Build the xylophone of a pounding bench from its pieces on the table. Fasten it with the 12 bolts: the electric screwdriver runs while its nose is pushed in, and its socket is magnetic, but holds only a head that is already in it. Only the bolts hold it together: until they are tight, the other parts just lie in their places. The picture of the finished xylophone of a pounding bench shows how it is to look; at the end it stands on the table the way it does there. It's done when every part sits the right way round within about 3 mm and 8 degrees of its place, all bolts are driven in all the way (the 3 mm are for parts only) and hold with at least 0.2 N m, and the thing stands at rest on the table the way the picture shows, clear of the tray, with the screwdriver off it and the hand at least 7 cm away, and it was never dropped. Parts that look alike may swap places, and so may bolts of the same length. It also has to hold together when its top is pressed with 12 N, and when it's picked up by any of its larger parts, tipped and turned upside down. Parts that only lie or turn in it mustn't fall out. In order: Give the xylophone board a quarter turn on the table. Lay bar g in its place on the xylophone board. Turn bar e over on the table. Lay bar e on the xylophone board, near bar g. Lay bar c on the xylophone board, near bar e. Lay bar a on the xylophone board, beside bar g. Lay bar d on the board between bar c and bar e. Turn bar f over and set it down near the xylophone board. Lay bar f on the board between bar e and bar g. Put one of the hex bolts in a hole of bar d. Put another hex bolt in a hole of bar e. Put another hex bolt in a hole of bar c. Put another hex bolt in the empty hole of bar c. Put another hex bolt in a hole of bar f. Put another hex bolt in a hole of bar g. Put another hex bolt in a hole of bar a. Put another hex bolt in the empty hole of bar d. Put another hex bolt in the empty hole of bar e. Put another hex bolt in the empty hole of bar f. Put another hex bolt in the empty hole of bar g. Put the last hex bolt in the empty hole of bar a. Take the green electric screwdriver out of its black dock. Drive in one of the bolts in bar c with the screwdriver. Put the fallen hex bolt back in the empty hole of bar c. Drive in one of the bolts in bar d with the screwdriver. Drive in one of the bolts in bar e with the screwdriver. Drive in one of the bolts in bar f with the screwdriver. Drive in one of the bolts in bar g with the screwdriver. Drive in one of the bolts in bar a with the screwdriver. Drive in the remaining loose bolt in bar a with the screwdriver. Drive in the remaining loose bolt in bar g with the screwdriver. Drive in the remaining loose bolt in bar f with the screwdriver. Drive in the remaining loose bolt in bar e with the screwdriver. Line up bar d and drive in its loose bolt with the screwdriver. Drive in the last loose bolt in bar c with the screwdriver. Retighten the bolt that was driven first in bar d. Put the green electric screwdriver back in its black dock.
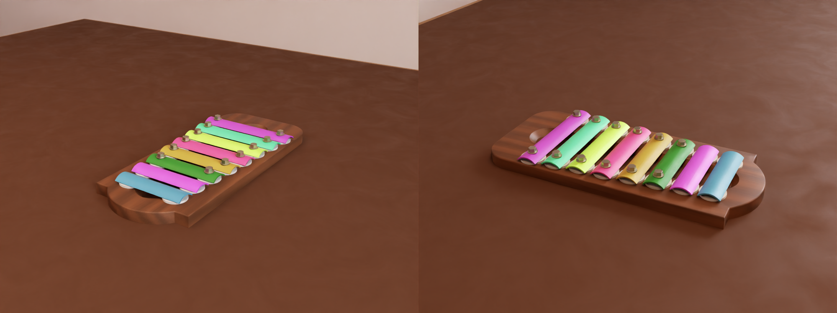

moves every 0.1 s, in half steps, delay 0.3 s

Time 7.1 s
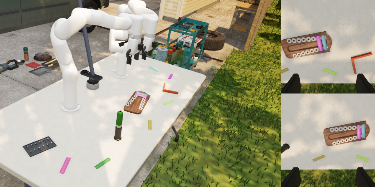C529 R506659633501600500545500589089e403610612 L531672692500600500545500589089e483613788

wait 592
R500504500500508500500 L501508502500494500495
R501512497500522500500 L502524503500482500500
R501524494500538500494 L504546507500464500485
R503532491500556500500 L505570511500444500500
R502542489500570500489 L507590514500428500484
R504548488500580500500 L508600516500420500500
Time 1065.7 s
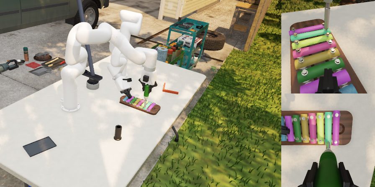C529 R536707631503600507591500458035e433614615 L509741659558557442429499429000e489614740

hold
hold
hold
hold
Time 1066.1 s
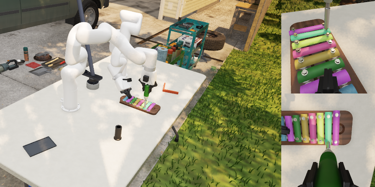C529 R536707631503600507591500458035e433614615 L509741659558557442429499429000e489614740

hold
hold
hold
hold
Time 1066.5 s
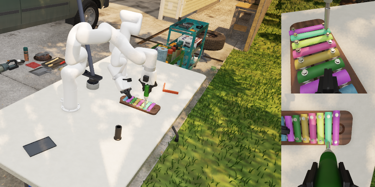C529 R536707631503600507591500458035e433614615 L509741659558557442429499429000e489614740

hold
hold
hold
hold
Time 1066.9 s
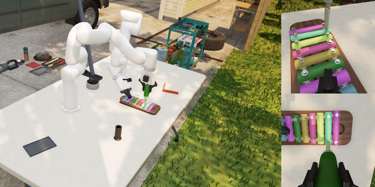C529 R536707631503600507591500458035e433614615 L509741659558557442429499429000e489614740

hold
hold
hold
hold
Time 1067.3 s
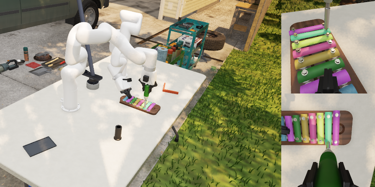C529 R536707631503600507591500458035e433614615 L509741659558557442429499429000e489614740

hold
hold
hold
hold
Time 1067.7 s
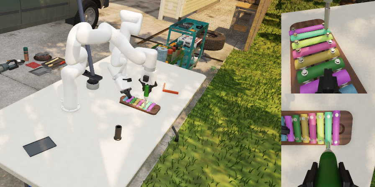C529 R536707631503600507591500458035e433614615 L509741659558557442429499429000e489614740

hold
hold
hold
hold
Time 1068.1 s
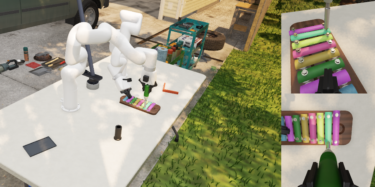C529 R536707631503600507591500458035e433614615 L509741659558557442429499429000e489614740

hold
hold
hold
hold
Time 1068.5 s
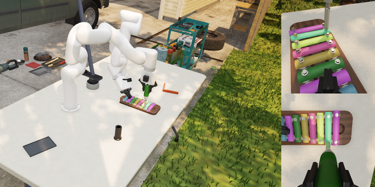C529 R536707631503600507591500458035e433614615 L509741659558557442429499429000e489614740

hold
hold
hold
hold
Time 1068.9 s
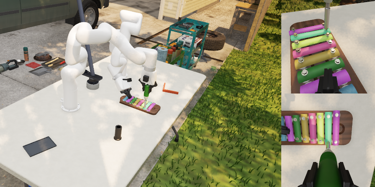C529 R536707631503600507591500458035e433614615 L509741659558557442429499429000e489614740

hold
hold
hold
hold
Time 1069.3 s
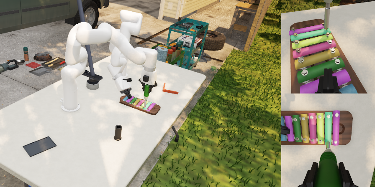C529 R536707631503600507591500458035e433614615 L509741659558557442429499429000e489614740

hold
hold
hold
hold
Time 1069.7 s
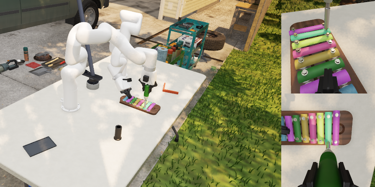C529 R536707631503600507591500458035e433614615 L509741659558557442429499429000e489614740

hold
hold
hold
hold
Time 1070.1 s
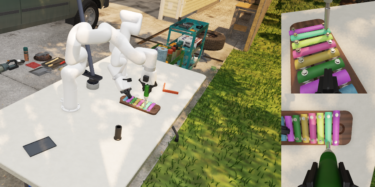C529 R536707631503600507591500458035e433614615 L509741659558557442429499429000e489614740

hold
hold
hold
hold
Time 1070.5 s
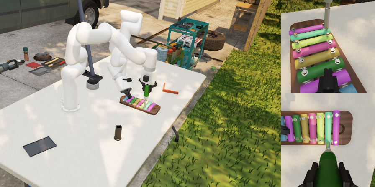C529 R536707631503600507591500458035e433614615 L509741659558557442429499429000e489614740

hold
hold
hold
R499500498
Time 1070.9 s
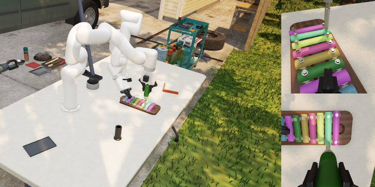C529 R536707631503600507591500458035e433614615 L509741659558557442429499429000e489614740

R497502495502500499500
R494506492507500496500
R495508489509500496500
R495510489509500496500
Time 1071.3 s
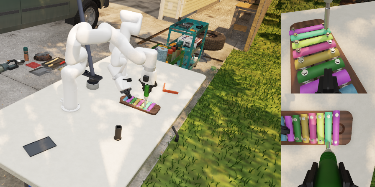C529 R536707631503600507591500458035e433614615 L509741659558557442429499429000e489614740

R493510490508500494500
R494512492507500496500
R498510494503500498500
hold
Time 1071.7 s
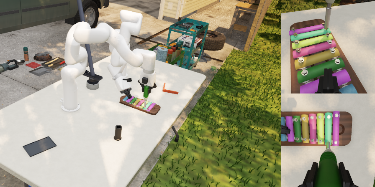C529 R535708628506599515591500458035e431613615 L509741659558557442429499429000e489614740

hold
hold
hold
hold
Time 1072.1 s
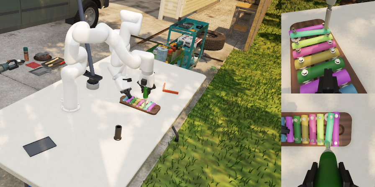C529 R534708627508598518591500458035e430612615 L509741659558557442429499429000e489615740

hold
hold
hold
hold
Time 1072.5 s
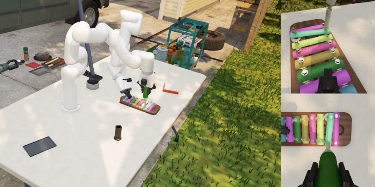C529 R534708627508598518591500458035e430613615 L509741659558557442429499429000e489614740

R501504504496500501500
R501502509494500502500
R502502511492500503500
R504502509493500504500
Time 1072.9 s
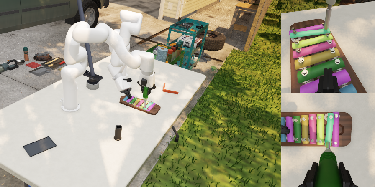C529 R534708627508598518591500458035e430613615 L509741659558557442429499429000e489614740

R504502509493500504500
R503502512492500503500
R503502512492500503500
R505500511493500504500
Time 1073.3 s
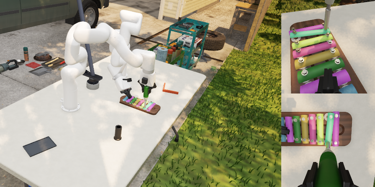C529 R535708629506599513591500458035e431613615 L509741659558557442429499429000e489614740

R504500509493500504500
R504500509493500504500
R503498512493500504500
R504498509493500504500
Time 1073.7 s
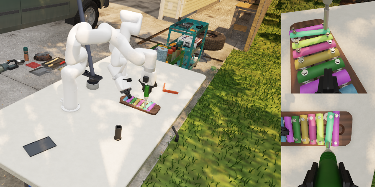C529 R536708631504600508591500458035e433614615 L509741659558557442429499429000e489614740

R504498509493498504500
R504498509495500503500
R502500506497500502500
R502504503
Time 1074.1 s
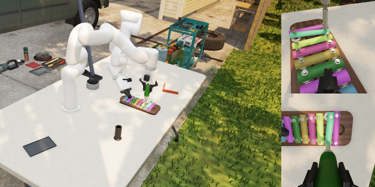C529 R537708633501600503591500458035e435614615 L509741659558557442429499429000e489614740

R501508502
R498510501
R498510501
hold
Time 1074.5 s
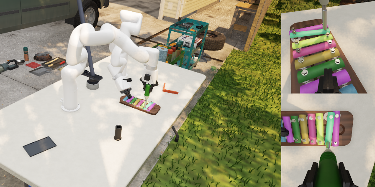C529 R538708634500600500591500458035e437615615 L509741659558557442429499429000e489615740

R498510501
hold
R498510501
hold
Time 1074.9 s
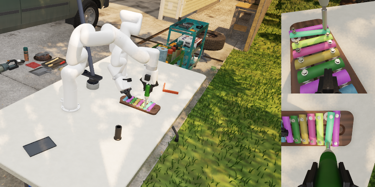C529 R538708634500600500591500458035e438615615 L509741659558556442429499429000e489614740

R500510500
hold
R498510501
R497510499
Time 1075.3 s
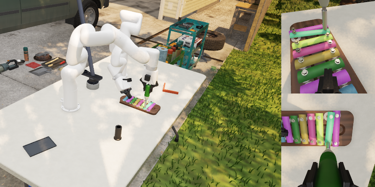C529 R538708634500600500591500458035e438615615 L509741659558557442429499429000e489615740

R498510501
R498510501
R498512501
hold
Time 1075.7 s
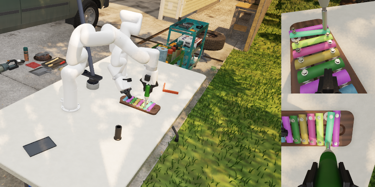C529 R538709634500600500591500458035e438615615 L509741659558557442429499429000e489615740

R498512501
hold
R498512501
hold
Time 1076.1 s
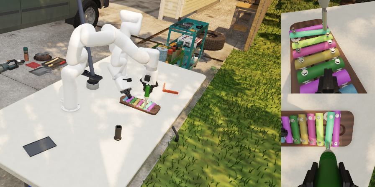C529 R538709634500600500591500458035e438615615 L509741659558557442429499429000e489615740

R497512499
R497512499
R498512501
R498514501
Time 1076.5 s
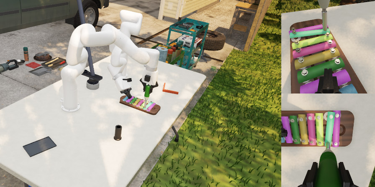C529 R538710634500600500591500458035e438615615 L509741659558557442429499429000e489615740

hold
hold
hold
hold
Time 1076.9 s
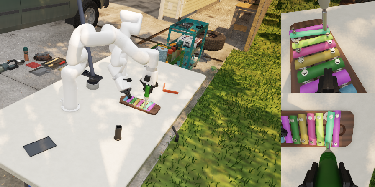C529 R538710634500600500591500458035e438616615 L509741659558557442429499429000e489615740

hold
hold
hold
hold
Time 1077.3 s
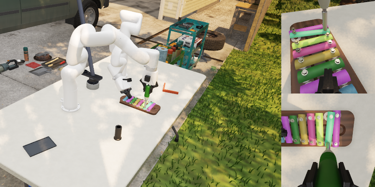C529 R538710634500600500591500458035e438616615 L509741659558556442429499429000e489615740

hold
hold
hold
hold
